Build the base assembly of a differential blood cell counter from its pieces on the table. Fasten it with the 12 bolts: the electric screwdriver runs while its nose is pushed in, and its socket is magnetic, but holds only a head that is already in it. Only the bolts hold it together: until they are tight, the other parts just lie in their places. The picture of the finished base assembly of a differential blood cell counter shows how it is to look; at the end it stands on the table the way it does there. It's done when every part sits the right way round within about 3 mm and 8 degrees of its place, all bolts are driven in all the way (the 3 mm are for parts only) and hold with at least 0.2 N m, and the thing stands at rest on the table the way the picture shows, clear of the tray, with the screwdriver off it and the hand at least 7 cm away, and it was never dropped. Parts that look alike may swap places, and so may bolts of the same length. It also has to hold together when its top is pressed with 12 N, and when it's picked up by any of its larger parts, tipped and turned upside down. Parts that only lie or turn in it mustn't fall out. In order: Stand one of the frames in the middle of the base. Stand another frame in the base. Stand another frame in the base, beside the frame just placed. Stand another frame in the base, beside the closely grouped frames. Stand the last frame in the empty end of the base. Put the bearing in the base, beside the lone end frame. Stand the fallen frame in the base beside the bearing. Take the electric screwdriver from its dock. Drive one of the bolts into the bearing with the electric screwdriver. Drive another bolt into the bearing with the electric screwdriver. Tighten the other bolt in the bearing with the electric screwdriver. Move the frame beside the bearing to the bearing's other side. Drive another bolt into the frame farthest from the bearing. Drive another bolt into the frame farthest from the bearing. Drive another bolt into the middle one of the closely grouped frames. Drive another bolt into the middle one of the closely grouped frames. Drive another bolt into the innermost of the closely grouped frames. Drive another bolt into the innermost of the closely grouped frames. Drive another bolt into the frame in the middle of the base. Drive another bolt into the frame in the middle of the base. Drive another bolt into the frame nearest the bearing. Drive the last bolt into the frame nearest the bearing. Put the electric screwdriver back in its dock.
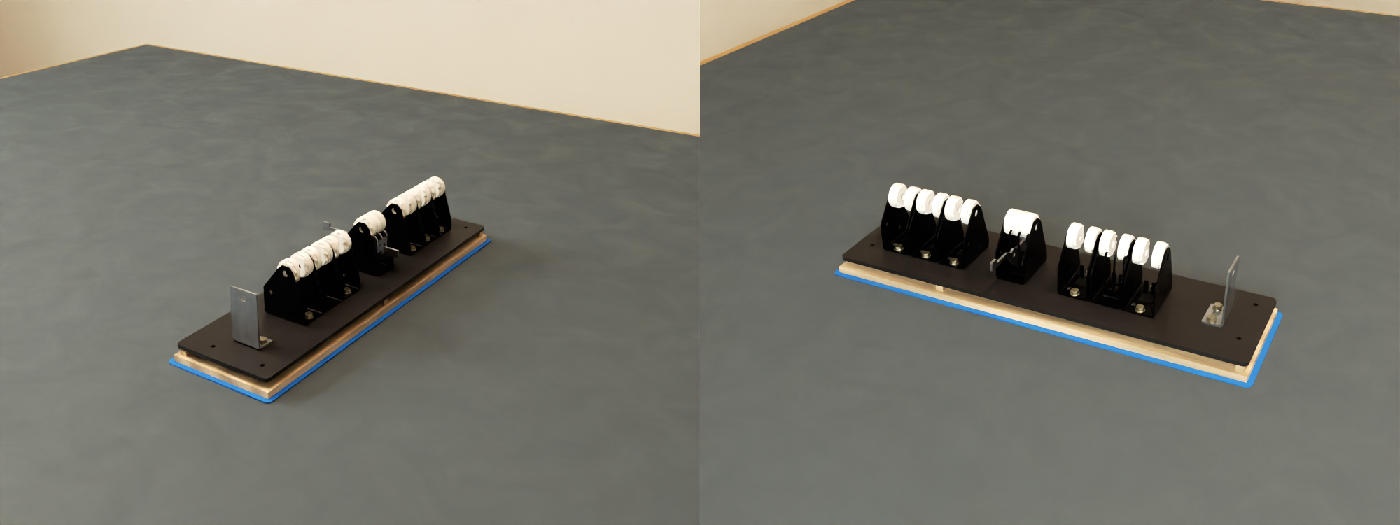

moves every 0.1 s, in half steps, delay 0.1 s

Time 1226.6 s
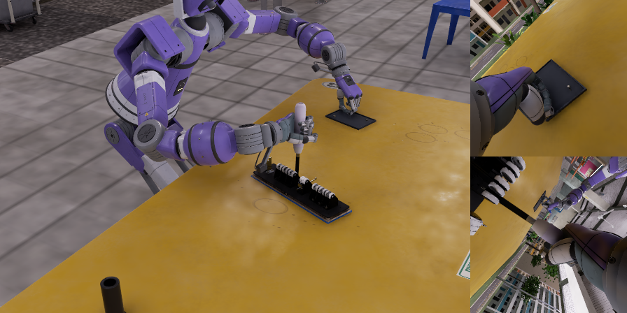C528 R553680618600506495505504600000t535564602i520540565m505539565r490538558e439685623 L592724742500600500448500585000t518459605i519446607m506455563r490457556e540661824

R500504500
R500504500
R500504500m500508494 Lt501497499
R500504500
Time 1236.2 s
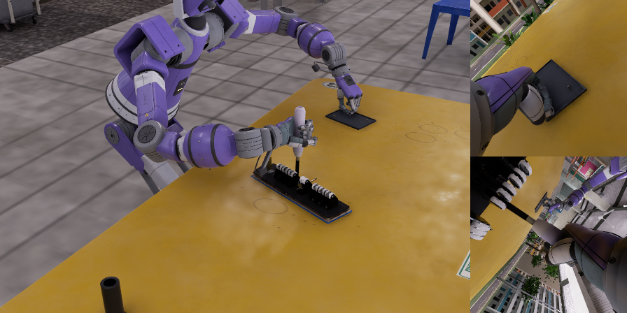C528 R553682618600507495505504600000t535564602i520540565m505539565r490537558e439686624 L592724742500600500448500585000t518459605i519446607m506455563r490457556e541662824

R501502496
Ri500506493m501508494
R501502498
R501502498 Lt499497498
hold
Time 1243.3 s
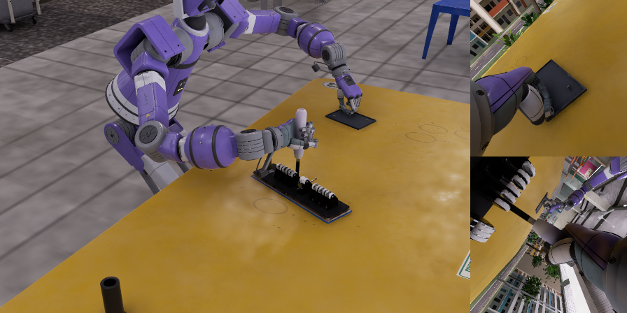C528 R554683618600507495504504600000t535564602i520540565m506539565r490538558e440686624 L592724742500600500448500585000t517459605i519446607m506455562r490457556e541662824

hold
hold
Lt501497498
hold
hold
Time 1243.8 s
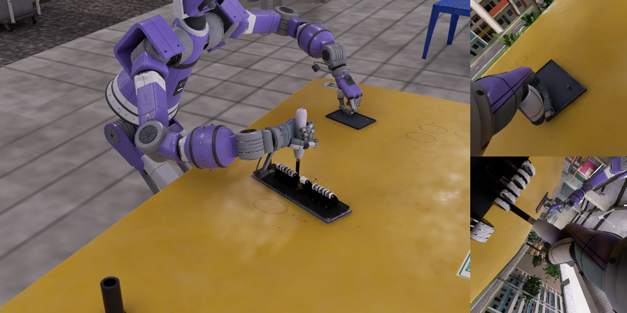C528 R554683618600508495505504600000t535564602i520540565m506539565r490538558e440686624 L592724742500600500448500585000t517459605i519446607m506455562r490457556e541662824

hold
Li500502499
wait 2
Rm500508495
Rr500507494
hold
Ri500506492
hold
R501508502 L500498500
R501494502 L497486497500504500500
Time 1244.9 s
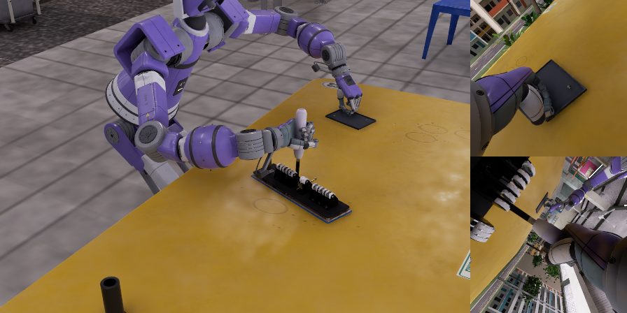C528 R554683618600508495505504600000t535564602i520540565m506539565r490537558e440686624 L592724742500600500448500585000t518459605i519446607m506455562r490457556e541661824

R501476502i501506493 L490474488499510498500
R503448503502500499500 L468476467500528492500
R505426509505500503500 L443488445499548488500
R516460529516502520500 L427498431496560487500
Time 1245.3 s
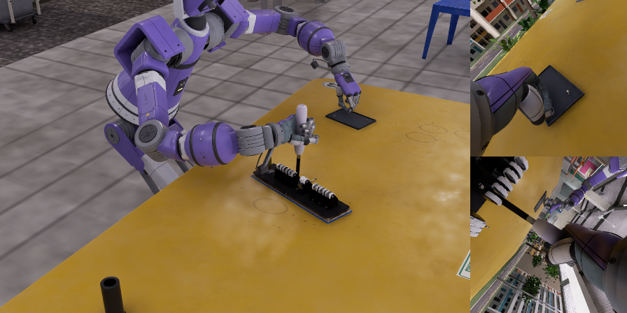C528 R554676618600507495505504600000t535564602i520540565m506539565r490537558e440683622 L588720737504600499460502592000t518459605i519446607m506455562r490457556e541662823

R530506550529506538500r499507495 L423502426496566487500
R538542562535508544500 L424500428498564486500
R541554565535508544500 L421498426498566486500
R540558562533508543500 L421498426496566487500e526526451
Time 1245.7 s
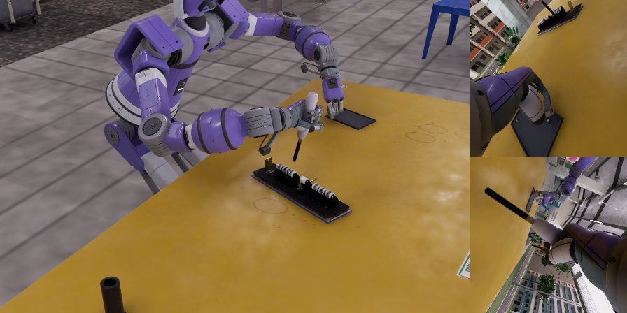C528 R560679628595532495510486598000t535564602i520540565m506539565r490537558e445680622 L572719722513599494505505600000t518459605i519446607m506455562r490457556e545667817

R540558562533508543500 L423500426496566487500
R539558560530510541500m499508495 L426500427496566487500
R538562562530510540500 L423500426498566486500
R538562562527512538500 L426498429498564486500
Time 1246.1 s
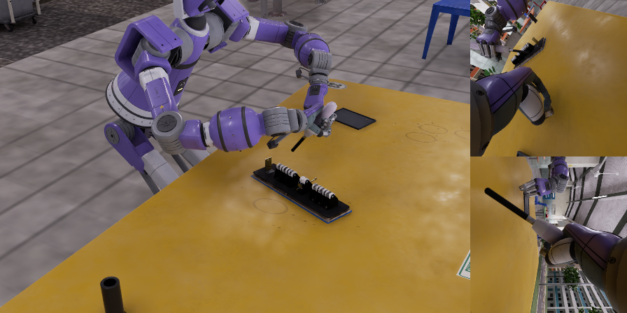C528 R568693641581559500523469592000t535564602i520540565m505539565r490537558e455679624 L556719706517597484551505586000t518459605i519446607m506455562r490457556e550673803

R540560562527514536500 L437500437497556488500
R540560564524514535500r500507496 L454510455498540492500
R540560562523514531500 L474516474498524494500t501497499
R533560557520512528500m500508495 L489512491e503500487
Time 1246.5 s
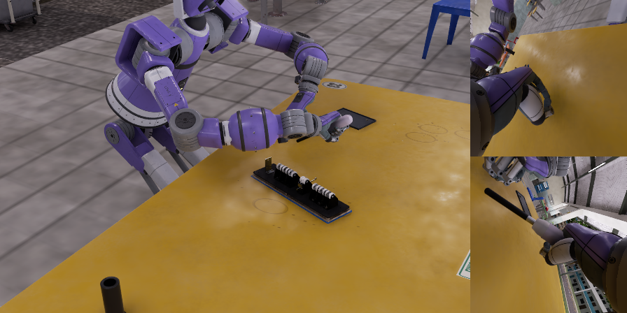C528 R576707654564576505540460582000t535564602i520540565m505539565r490537558e466680629 L545720695518596477578500563000t518459605i519446607m506455562r490457556e553678791

R524556556517512524500 L497506497
R505544542510508514500m501508494 Li501503499
R491530527
R489516511501500502500
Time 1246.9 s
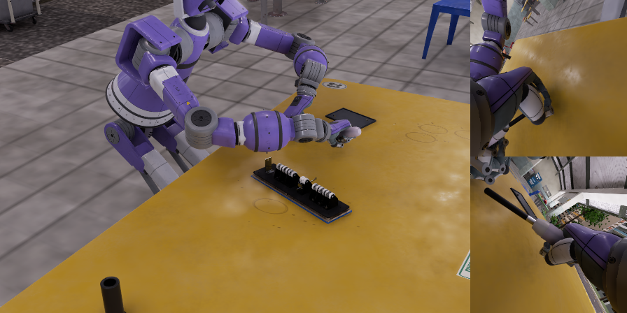C528 R580718665554584510551458575000t535564602i520540565m505539565r490538558e470682633 L544722694519595476579500561000t518459605i519446607m506455562r490457556e553677791

R495504504r499507495 Lt500496498
Ri500507493
hold
hold
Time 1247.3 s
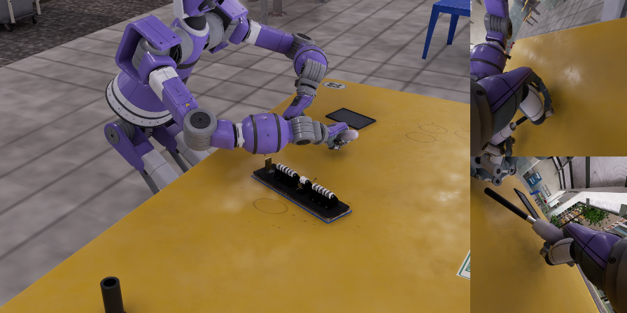C528 R579719666554584510551458575000t535564602i520540565m506539565r490538558e470682633 L544722694518595476579500561000t518459606i520446607m506455562r490457556e553677791

Lt501496498
hold
hold
Ri501506493 L498506501
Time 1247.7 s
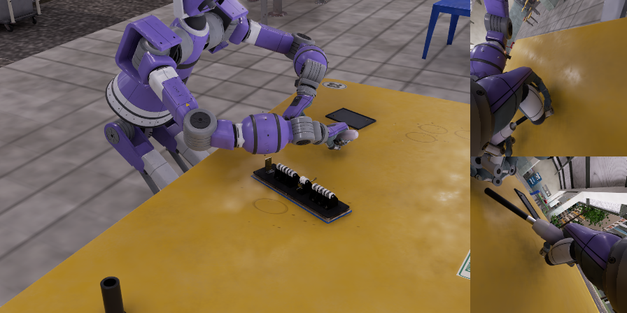C528 R579719665554584510551458575000t535564602i520540565m506539565r490538558e470682633 L544722694518595476579500561000t518459606i520446607m506455562r490457556e553677791

L498510501
L500512500
Rm499508495 L500510500
hold
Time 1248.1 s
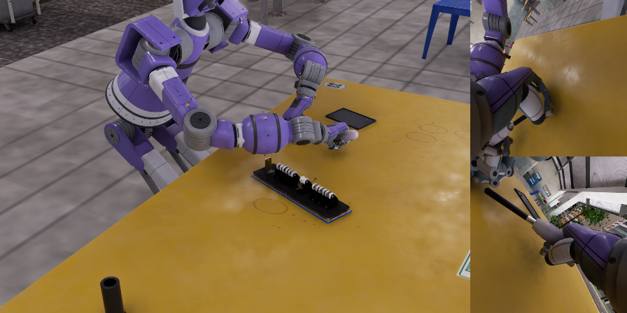C528 R579719665554584510551458575000t535564602i520540565m506539565r490538558e470682633 L544723694518595476579500561000t518459606i520446607m506455562r490457556e553678791

L500504500
Li500503499
hold
hold
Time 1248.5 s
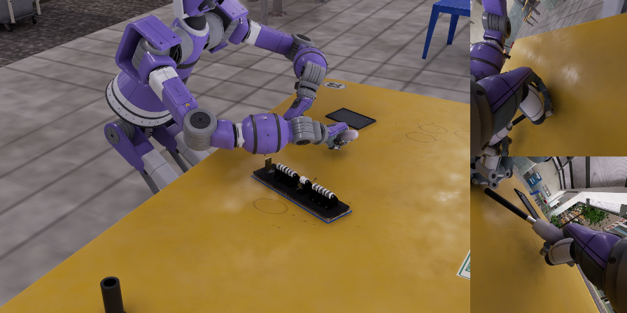C528 R579719666554584510551458575000t535564602i520540565m505539565r490538558e470682633 L544724694518595476579500561000t518459606i519446607m506455562r490457556e553678791

hold
Rm501508494
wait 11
Rm499508495
hold
hold
hold
hold
Rr500507495
Rm501508494
hold
hold
hold
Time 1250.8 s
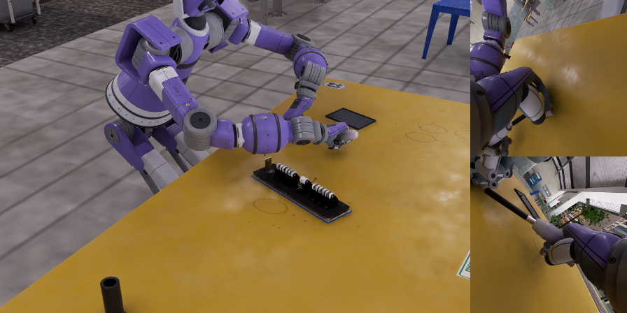C528 R579719666554584510551458575000t535564602i520540565m505539565r490538558e470682633 L544724694518595476579500561000t518459606i519446607m506455562r490457556e553678791

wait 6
Rm499508495
Rr499507495
R497502505
R493504510
R489506513
R489504511
R490502509 L500502500
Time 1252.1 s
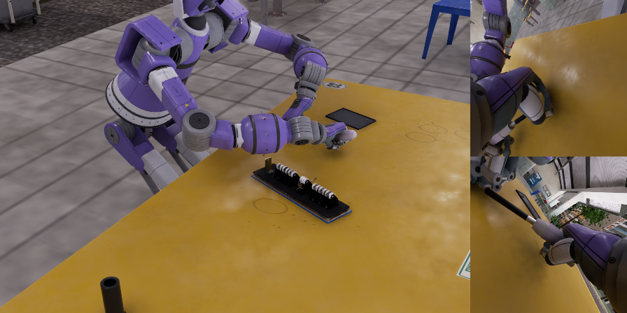C528 R577720668554584510551458575000t535564602i520540565m505539565r490537558e468683632 L544724694518595476579500561000t518459606i519446607m506455562r490457556e553678791

R494500508m501508494
hold
R501500502
R501500502
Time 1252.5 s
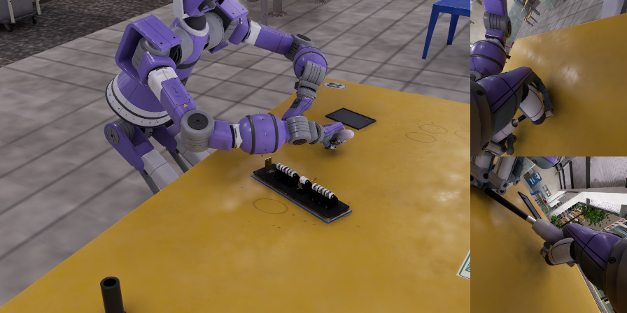C528 R576721669554584510551458575000t535564602i520540565m506539565r490537558e468683632 L544724694518595476579500561000t518459606i519446607m506455562r490457556e553678791

R501502502
R498502501
R498502499
R495500497 Lt499495497
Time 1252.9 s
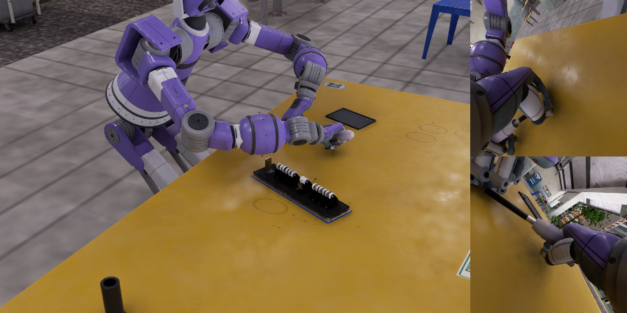C528 R576721669554584510551458575000t535564602i520540565m506539565r490537558e468683632 L544724694518595476579500561000t519459606i519446607m506455562r490457556e553678791

hold
R496496499
R497496503
R499496504m499508495
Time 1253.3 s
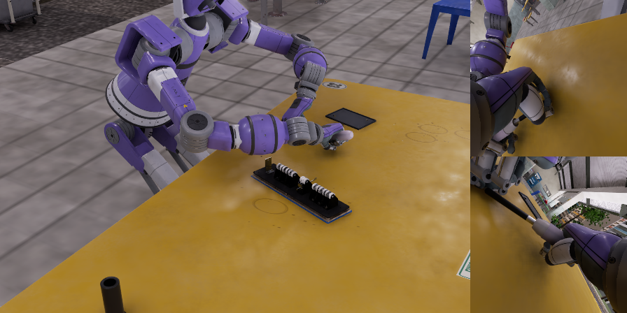C528 R575721669554584510552458575000t535564602i520540565m506539565r490537558e467683632 L544724694518595476579500561000t518459606i519446607m506455562r490457556e553678791

hold
R502498506
R502500506
R501502504
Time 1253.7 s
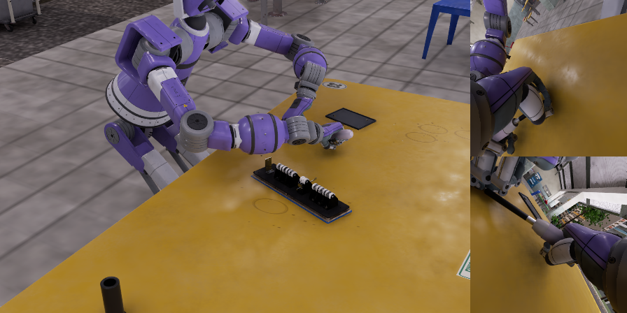C528 R576721669554584510551458575000t535564602i520540565m505539565r490538558e467683632 L544724694518595476579500561000t518459606i519446607m506455562r490457556e553678791

R501504502
R500504500m501508494
R498504499
R494502502i501507494
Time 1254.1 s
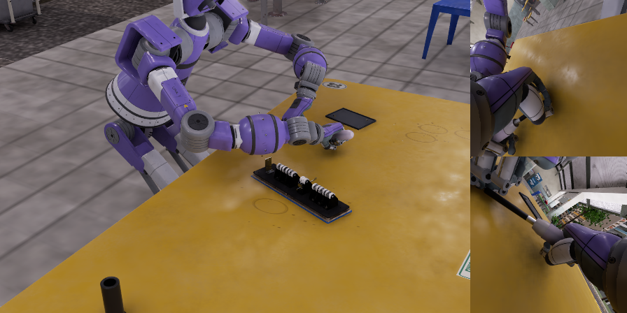C528 R576721669554584510551458575000t535564602i520540565m506539565r490538558e467683632 L544724694518595476579500561000t518459606i519446607m506455562r490457556e553678791

R491500505
R492500508
R493502510
R493504512
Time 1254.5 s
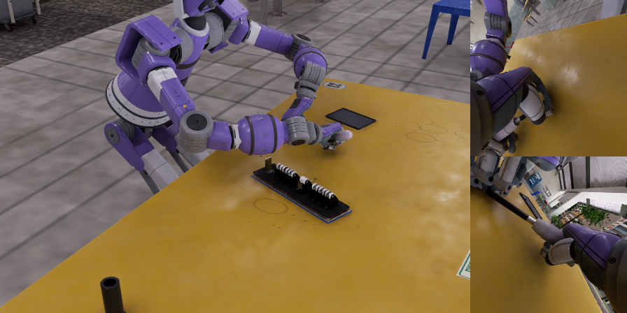C528 R575721670554584510551458575000t535565602i520540566m506539565r490538558e467683632 L544724694518595476579500561000t519459606i519446607m506455562r490457556e553678791

R495504512i501506493
R495504512
R497502511 L503504497t499496497
R498504509
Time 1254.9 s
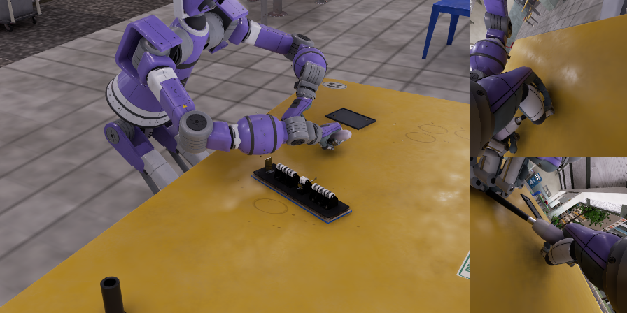C528 R574722671554584510551458575000t535564602i521540565m506539565r490538558e466683632 L543724694518595476579500561000t519458605i519446607m506455562r490457556e553678791

R500506506
R497508505m500508495 Li500502500
R495506504
R494504502
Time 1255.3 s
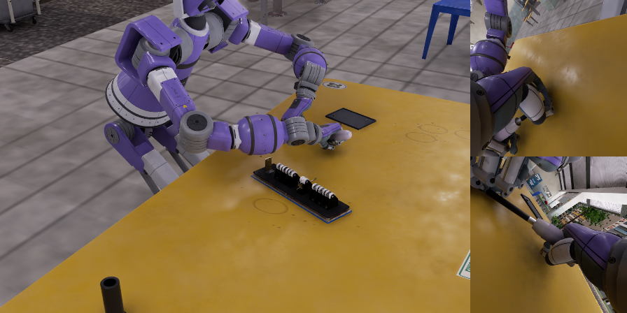C528 R574722671553584511551458575000t535564602i521540565m506539565r490538558e467684632 L543724694518595476579501561000t519458605i519447606m506455562r490457556e553678791

R492502502 Lt498497498
R493500504 Li500501501m500500501r500500501
R493498506 Lm500500502r500500502
R496496507 Lt499497499i500502499
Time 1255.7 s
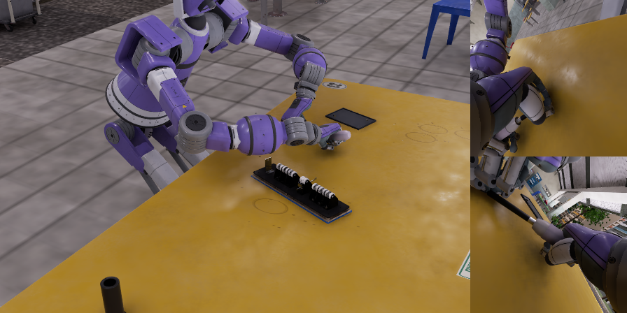C528 R574722670553584510552458575000t535564602i521540565m506539565r490537558e466683631 L543724694518595476579501561000t519458605i519447606m506455563r490457556e553678791

R498498509 Li500503499
R498500509 Lt499498500i500502500
R498502509
R500502508
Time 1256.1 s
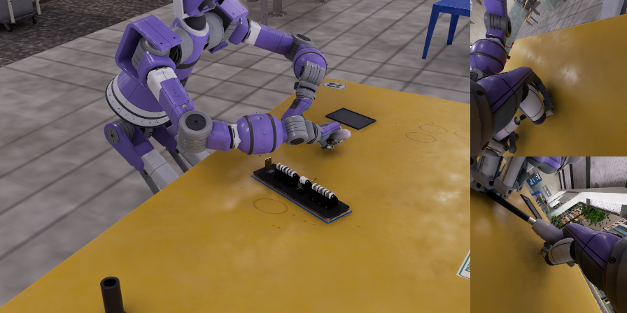C528 R574721671554584510551458575000t535564602i521540565m505539565r490538558e466683631 L543724694518595476579500561000t519458605i519447606m506455564r490457557e553678791

R500504506 Lm500501501
R500504500 Lr500501501
R503502495i500506493m500508494
R505498495
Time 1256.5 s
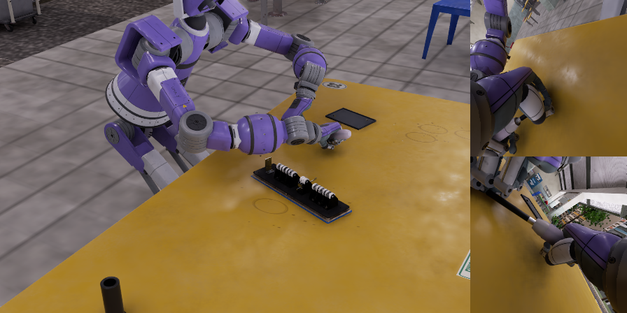C528 R574721670554584510551458575000t535564602i521540565m505539565r490538558e467683632 L543724694518595476579500561000t519458605i519447606m506456565r490458558e553678791

R505498496 Lr500500499
R503498495 Lt499497498
Rr500507494 Li500503499m500499499r500499499
R501498498 Lm500499498r500499499
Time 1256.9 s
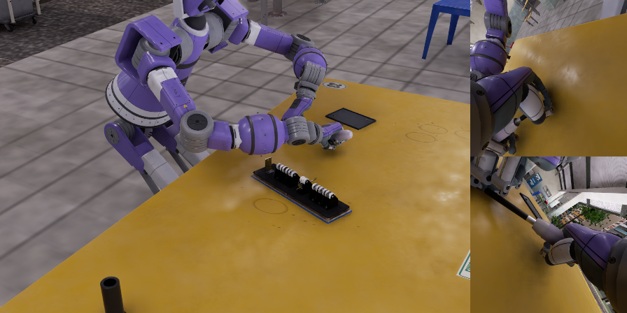C528 R575721670554584510551458575000t535564602i520540565m505539565r490538558e467683632 L544724694518595476579500561000t519458605i519446607m506456565r490458557e553678791

Lr500499499
L502502499
Lr500500499
Ri501506493
Li500502499
Lt500499500i500501500
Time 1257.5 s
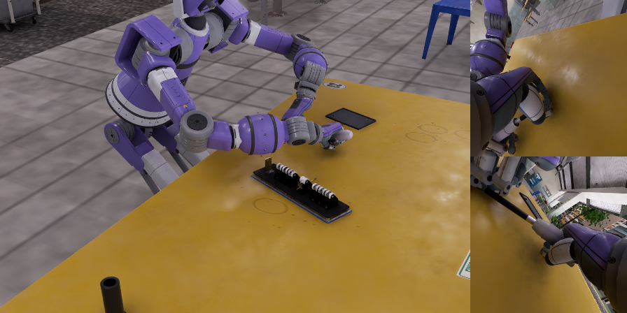C528 R575721670554584510551458575000t535564602i520540565m505539565r490537558e467683632 L544724694518595476579500561000t518458605i519447607m506455563r490457556e553678791

Rr499507495 Lt500501500i500499500r500500501
hold
Lt500502500i500498500
Lt500503500i499497500
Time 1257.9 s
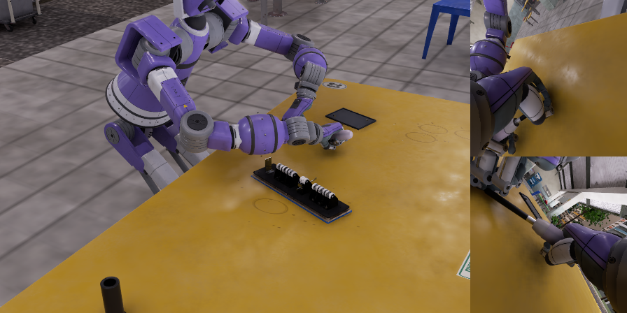C528 R575721670554584510551458575000t535564602i520540565m505539565r490537558e467683632 L544724694518595476579500561000t518459605i519446606m506455563r490457557e553678791

Lt500504500i499496501
Lt500504500i499495501
hold
hold
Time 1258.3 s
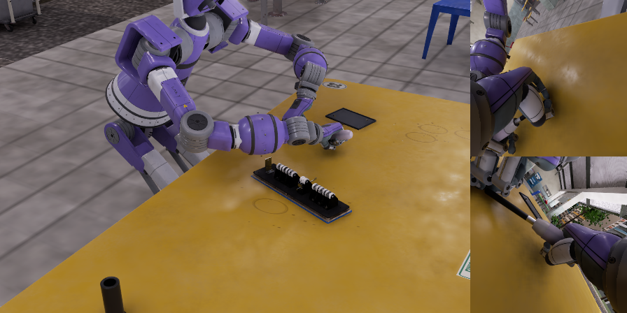C528 R575721670554584510551458575000t535564602i520540565m505539565r490537558e467683632 L544724694518595476579500561000t518463605i519442606m506455563r490457557e553678791

Li499498501
Lt500499500
hold
hold
hold
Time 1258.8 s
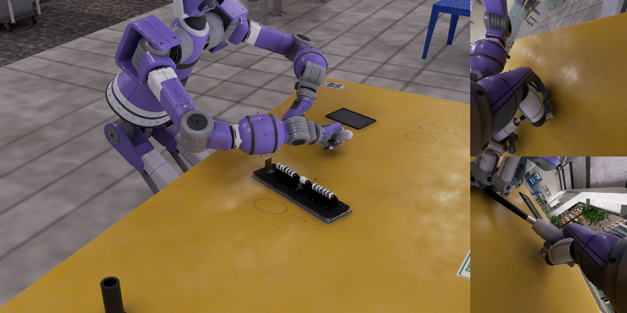C528 R575721670554584510551458575000t535564602i520540565m505539565r490537558e467683632 L544724694518595476579500561000t518463605i519442606m506455563r490457557e553678791

Rr500507496
Li499499501
Li499499502
hold
R505496495
R513490486r499507495
R524484475m499508495
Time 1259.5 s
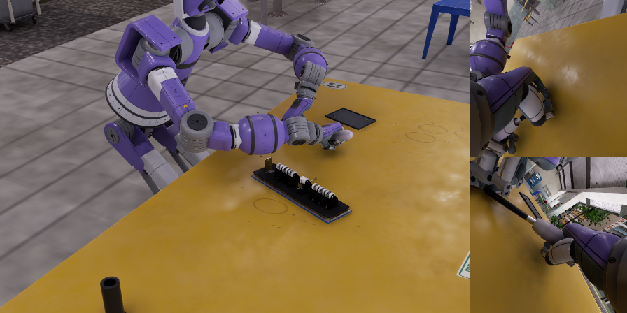C528 R576721669554584510551458575000t535564602i520540565m505539565r490538558e468683632 L544724694518595476579500561000t518463605i518442607m506455563r490457557e553678791

R532478466
R535478461
R535478461m500508495
R532478466
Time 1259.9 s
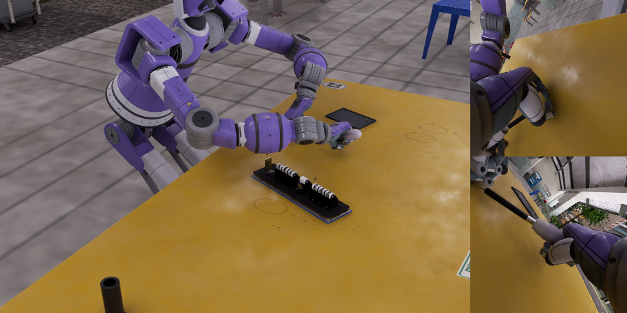C528 R582717662554584510551458575000t535564602i520540565m505539565r490538558e474681635 L544724694518595476579500561000t518463605i518442607m506455563r490457557e553678791

R524482475
R514490484
hold
hold
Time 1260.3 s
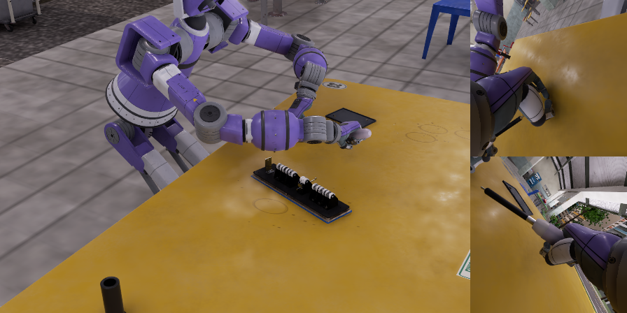C528 R587714657554584510551458575000t535564602i520540565m505539565r490538558e478679637 L544724694518595476579500561000t518463605i518442607m506455563r490457557e553678791

Rm501508494
hold
Ri500507493
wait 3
Li500498500
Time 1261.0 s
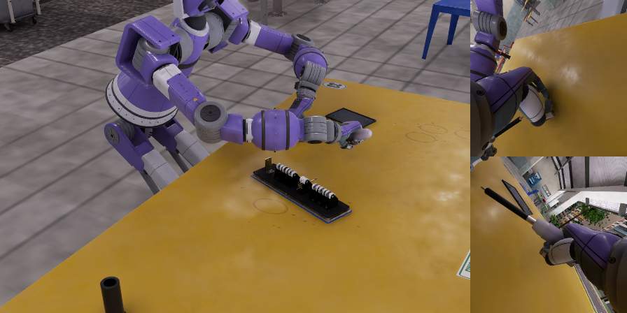C528 R587714657554584510551458575000t535564602i520540565m506539565r490538558e478679637 L544724694518595476579500561000t518463605i519441606m506455563r490457557e553678791

hold
hold
Ri501506493
Li499499501
hold
Rm499508495
hold
hold
Li499499502
hold
hold
Li499499501
Rm501508494
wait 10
Rm499508494
hold
hold
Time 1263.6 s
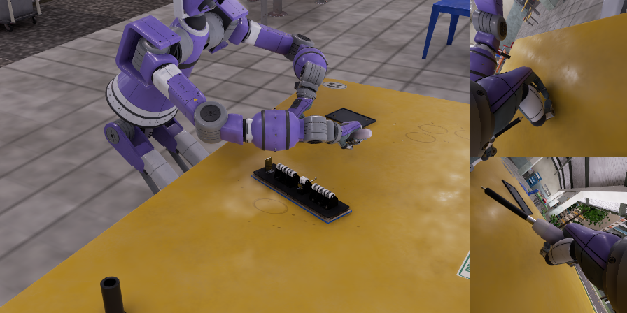C528 R587714657554584510551458575000t535564602i520540565m505539565r490538558e478679637 L544724694518595476579500561000t518463605i518442607m506455563r490457557e553678791

hold
hold
hold
hold
Rm501508495
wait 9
Rm499508494
Li499499500
hold
hold
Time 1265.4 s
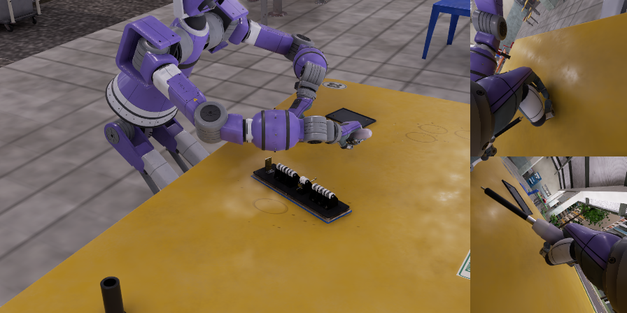C528 R587714657554584510551458575000t535564602i520540565m505539565r490538558e478679637 L544724694518595476579500561000t518463605i518442606m506455563r490457557e553678791

hold
hold
Rr500507494
Rm501508494
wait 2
Rm500508495
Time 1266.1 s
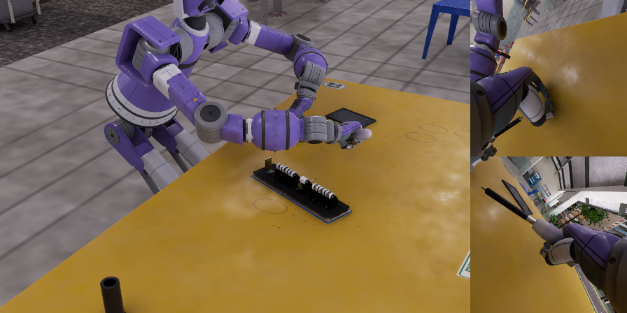C528 R587714657554584510551458575000t535564602i520540565m506539565r490537558e478679637 L544724694518595476579500561000t518463605i518442606m506455563r490457557e553678791

Rr499507495 Li499500501
hold
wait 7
Rr499507496
hold
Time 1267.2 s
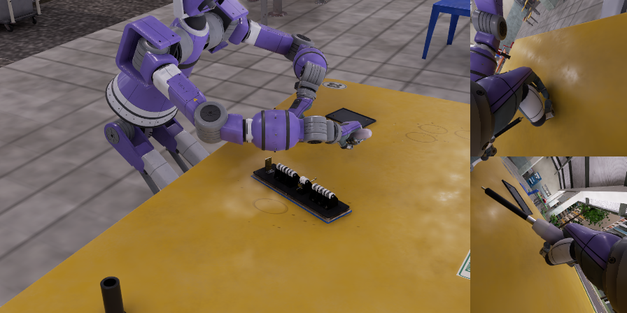C528 R587714657554584510551458575000t535564602i520540565m506539565r490537558e478679637 L544724694518595476579500561000t518463605i518442607m506455563r490457557e553678791

hold
hold
hold
R501490498m499508494r500507495 L501494502
R507476490 L499478504503496503500
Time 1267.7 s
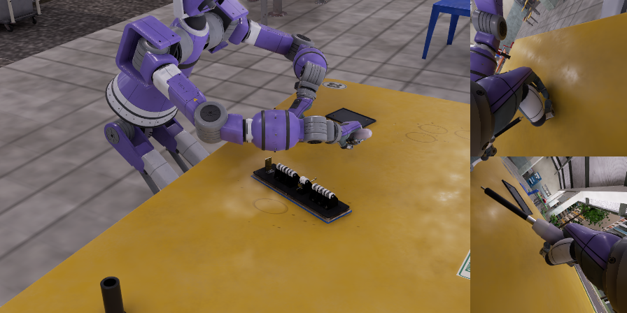C528 R587714657554584510551458575000t535564602i520540565m505539565r490538558e478679637 L544724694518595476579500561000t518463605i518442607m506455563r490457557e553678791

R497458476496494495500 L504468507507484510500t500501500m500500502r500501501
R475446461492486488500 L514472506514466521500t500502501m500501505r500502504
R453440449488478478500 L523480508521450530500i500499500m500500506r500501505
R442438448484474473500 L524482506524444533500t499502501r500501506
